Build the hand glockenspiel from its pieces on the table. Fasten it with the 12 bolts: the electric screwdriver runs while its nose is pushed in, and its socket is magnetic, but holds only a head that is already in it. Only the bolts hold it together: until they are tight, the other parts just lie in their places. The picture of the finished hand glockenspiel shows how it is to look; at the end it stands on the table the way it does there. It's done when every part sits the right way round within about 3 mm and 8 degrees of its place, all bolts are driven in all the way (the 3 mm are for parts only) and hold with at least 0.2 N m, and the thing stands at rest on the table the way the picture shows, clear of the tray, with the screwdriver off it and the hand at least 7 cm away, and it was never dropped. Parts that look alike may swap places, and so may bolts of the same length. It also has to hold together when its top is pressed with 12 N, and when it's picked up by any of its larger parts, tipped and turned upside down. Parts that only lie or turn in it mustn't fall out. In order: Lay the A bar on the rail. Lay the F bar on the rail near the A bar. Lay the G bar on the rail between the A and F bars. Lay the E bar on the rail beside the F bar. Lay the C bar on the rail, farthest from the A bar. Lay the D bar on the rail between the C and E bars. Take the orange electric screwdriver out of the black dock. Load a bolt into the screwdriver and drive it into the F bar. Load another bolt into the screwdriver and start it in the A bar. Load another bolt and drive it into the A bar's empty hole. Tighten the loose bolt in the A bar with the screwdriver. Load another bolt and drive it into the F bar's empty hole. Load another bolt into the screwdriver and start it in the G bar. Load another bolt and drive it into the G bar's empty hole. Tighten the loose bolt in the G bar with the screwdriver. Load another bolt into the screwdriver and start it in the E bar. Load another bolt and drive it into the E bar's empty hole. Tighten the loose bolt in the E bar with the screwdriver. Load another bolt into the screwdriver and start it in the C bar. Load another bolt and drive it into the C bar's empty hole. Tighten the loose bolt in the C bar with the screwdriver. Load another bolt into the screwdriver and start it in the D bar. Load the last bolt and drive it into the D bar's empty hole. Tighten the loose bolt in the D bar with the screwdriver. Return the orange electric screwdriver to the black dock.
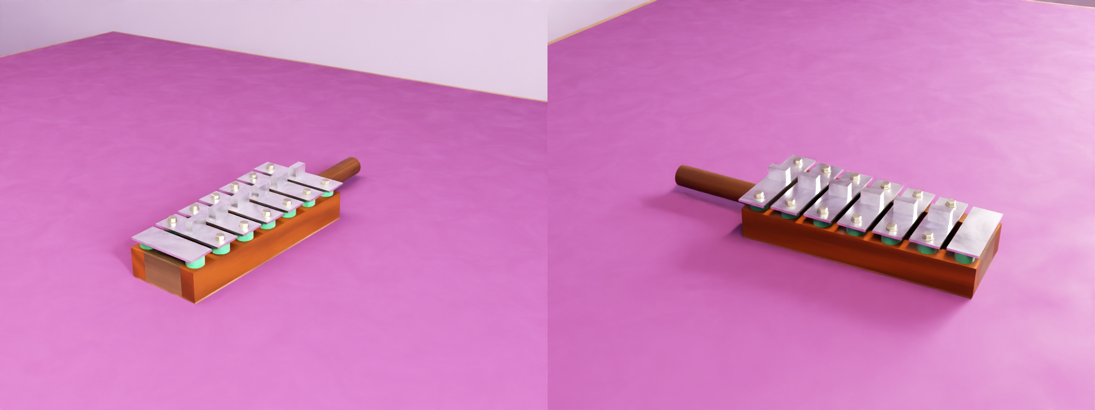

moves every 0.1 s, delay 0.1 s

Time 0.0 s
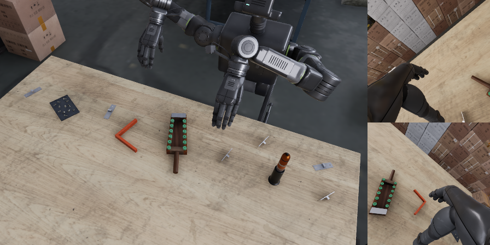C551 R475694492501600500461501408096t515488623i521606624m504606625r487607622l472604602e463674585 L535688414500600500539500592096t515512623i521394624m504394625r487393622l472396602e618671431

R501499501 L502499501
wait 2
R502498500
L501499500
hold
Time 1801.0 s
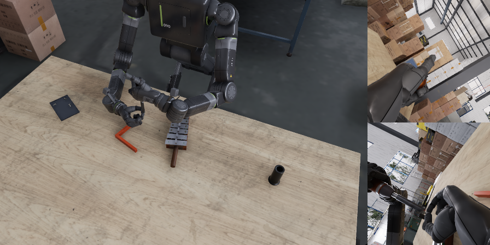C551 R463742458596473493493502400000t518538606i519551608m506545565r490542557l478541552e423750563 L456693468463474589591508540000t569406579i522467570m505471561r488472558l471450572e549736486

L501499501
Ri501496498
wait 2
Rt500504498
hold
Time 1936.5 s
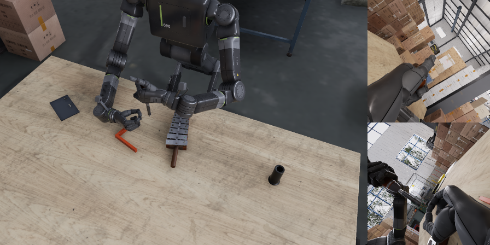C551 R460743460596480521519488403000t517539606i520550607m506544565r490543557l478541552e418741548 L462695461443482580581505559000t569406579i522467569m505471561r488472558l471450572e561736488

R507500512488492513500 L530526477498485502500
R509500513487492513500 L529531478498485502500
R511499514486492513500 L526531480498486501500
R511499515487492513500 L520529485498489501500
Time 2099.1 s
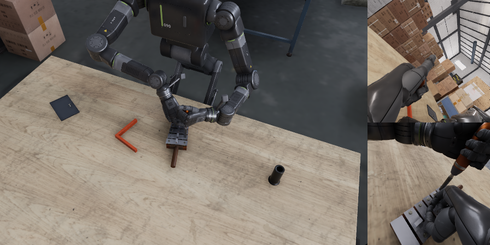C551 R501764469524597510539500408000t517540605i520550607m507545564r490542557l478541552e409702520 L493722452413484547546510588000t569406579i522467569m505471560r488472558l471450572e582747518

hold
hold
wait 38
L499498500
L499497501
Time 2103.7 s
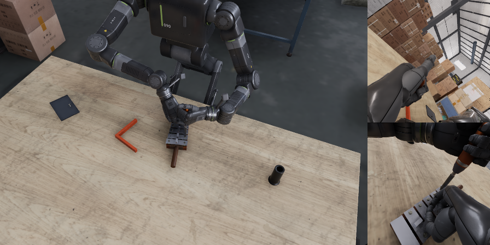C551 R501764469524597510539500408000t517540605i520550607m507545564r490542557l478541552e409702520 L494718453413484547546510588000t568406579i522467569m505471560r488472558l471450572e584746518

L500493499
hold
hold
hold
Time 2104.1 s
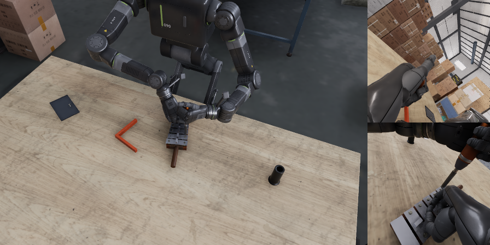C551 R501764469524597510539500408000t517540605i520550607m507545564r490542557l478541552e409702520 L494717452413484547546510588000t568406579i522467569m505471560r488472558l471450572e584746517

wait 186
R499502501
R499499501
R495494502501501500500
R489487504500503500500
R478483507500507501500t501503499 L499498502
R466483510501512502500e475489513
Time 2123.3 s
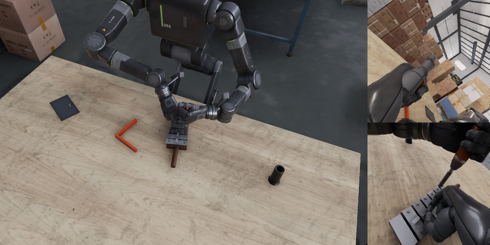C551 R497761470524597509534500406000t517540605i520550608m507545564r490542557l478541552e405700522 L494717452413484547546510588000t568406579i522467569m505471560r488472558l471450572e584746517

R455484512501516502500
R449485513501517503500
R445486515502518503500
R445486516502519503500
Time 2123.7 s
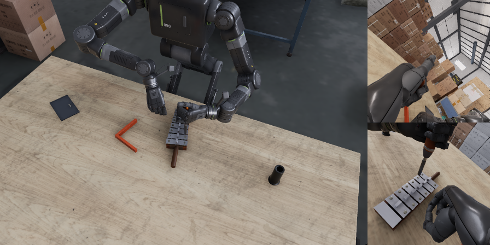C551 R477755475522597505511503401000t517540605i520550608m507545564r490542557l478541552e392696531 L493717452413484547546510588000t568406579i522467569m505471560r488472558l471450572e584746517

R445487517502519503500
R444487516502519503500
R442488515502519503500
R442491515502519504500
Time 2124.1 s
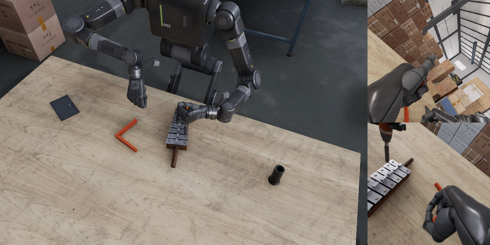C551 R454750481520598502484505401000t517540605i520550608m507545564r490542557l478541552e380692545 L494717452413484547546510588000t568406579i522467569m505471560r488472558l471450572e584746517

R442495515502519504500
R445498514502519503500
R445501514502519503500
R445504514502519503500e487493531
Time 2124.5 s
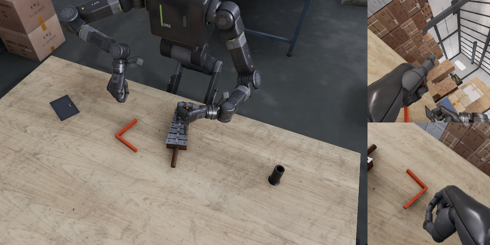C551 R431749486516599499458506409000t517540605i520550608m507545564r490542557l478541552e372689559 L493717452413484547546510588000t568406579i522467569m505471560r488472558l471450572e584746517

R444505514502519504500
R444504515501519504500
R444503514501519503500
R445503513502519503500
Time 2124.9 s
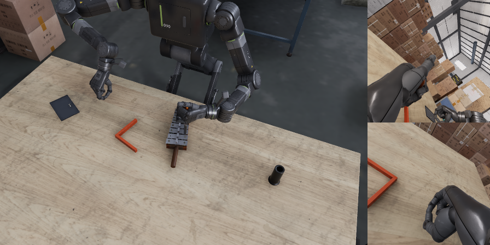C551 R408751492511599498435505424000t517540605i520550608m507545564r490542557l478541552e368687572 L493717452413484547546510588000t568406579i522467569m505471560r488472558l471450572e584746517

R445503513502519503500
R444503514502519504500
R443504514501519504500
R445505514501519503500e498495515
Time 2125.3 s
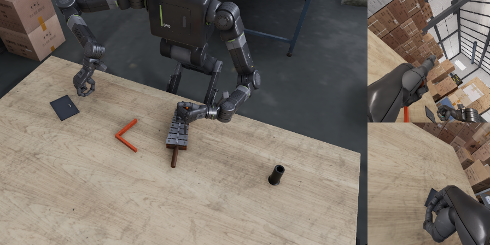C551 R385753497506600498417504444000t517540605i520550608m507545564r490542557l478541552e367686581 L493717452413484547546510588000t568406579i522467569m505471560r488472558l471450572e584746517

R450508513502518503500 Le502498499
R455512511502517503500
R465516509501514503500
R475519507501511502500
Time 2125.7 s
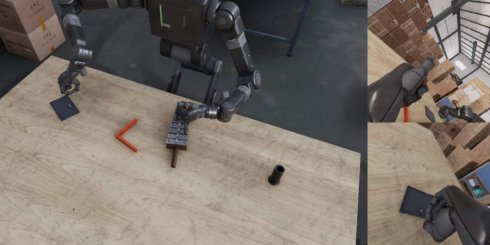C551 R366758502502600499406502465000t517540605i520550608m507545564r490542557l478541552e367685584 L493717452413484547546510588000t568406579i522467569m505471560r488472558l471450572e585746517

R486515504500507502500
R493510502500503501500
R498505501
hold
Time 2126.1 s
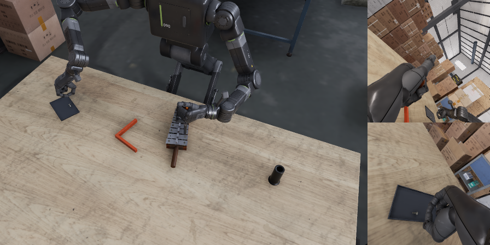C551 R362763503501600499404501471000t517540605i520550608m507545564r490542557l478541552e367687583 L493717452413484547546510588000t568406579i522467569m505471560r488472558l471450572e585746517

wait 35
Rt501503498i500496499
Rt501505493i499496507m500500502r500500501
Rt501506484i498497514r500500502l500499501
Rt502505480i498498514m500499507r501497504l500500503
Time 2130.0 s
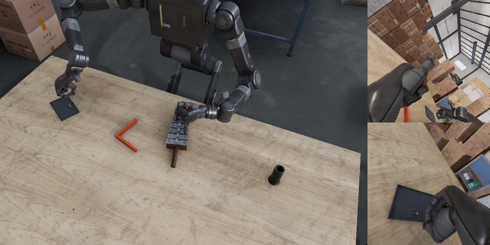C551 R362763503501600499404501471000t518542600i518549617m507545566r490542558l478541552e367687583 L493717453413484547546510588000t568406579i522467569m505471560r488472558l471450572e584746517

Rt502501484m500499504r500499506l499499504
Rt501500492i500499502r500499504l499499503
Rt501500495i500498500m500500502r500499503l499499502
Rt501501496i501496499r500500502l500500502
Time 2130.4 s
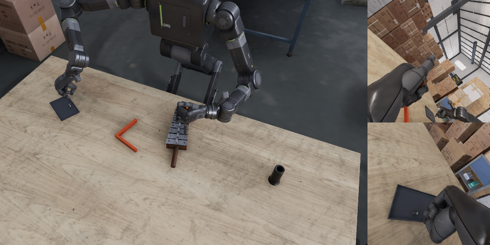C551 R362763503501600499404501471000t520544584i517548624m507544570r490540564l477540556e367687583 L493717453413484547546510588000t568406579i522467569m505471560r488472558l471450572e585746517

Rt501500497i500497499m500500502r500500503l500499503
Ri500499500m500500503r500501502
Ri500501501
Ri500502501
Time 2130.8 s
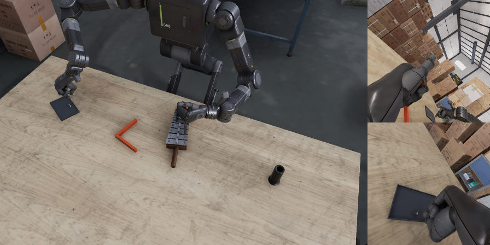C551 R362763503501600499404501471000t521544581i517546624m507543573r490540566l477539559e367687583 L493717453413484547546510588000t568406579i522467569m505471560r488472558l471450572e584746517

R500501501i500502501
R499505501
R499510502
R499515501
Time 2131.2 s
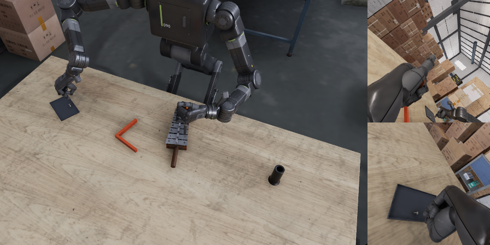C551 R361765504501600499404501471000t521544581i518547624m507544574r490540566l477539559e367687583 L493717453413484547546510588000t568406579i522467569m505471560r488472558l471450572e585746517

R499516501500500501500
R500513500
R501508500
R501505501
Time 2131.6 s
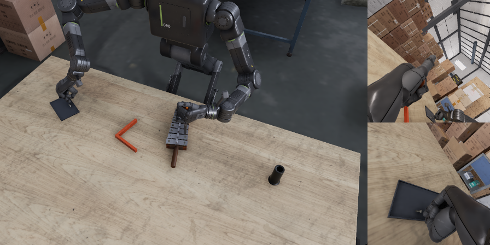C551 R361771504500600499404500471000t521544581i518547624m507544574r490540566l477539559e368690582 L493717452413484547546510588000t568406579i522467569m505471560r488472558l471450572e585746517

R500502501
R500500499
R500499497
R500499495
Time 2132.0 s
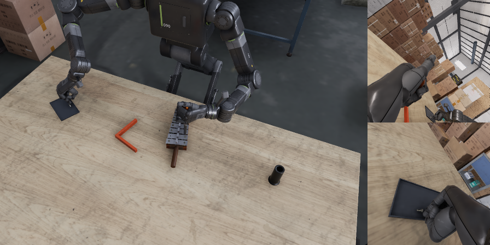C551 R361772503500600499404500471000t521544581i518547624m507544574r490540566l477539559e368690581 L493717453413484547546510588000t568406579i522467569m505471560r488472558l471450572e585746517

R500498493
R500499492
R500499493
R500499494
